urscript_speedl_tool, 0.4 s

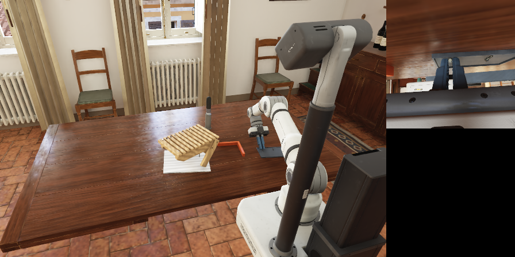R 401 856 1243, 13 64 -75, 99 0 16, 6. Base. Camera 874, 0 50 86, 100 0 0

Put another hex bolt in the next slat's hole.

speedl(in_tool([-0.043, -0.011, -0.042, -0.03, 0.06, -0.02]), a=5)
rq_move(255)
set_base([0.000, 0.000, 0.000])
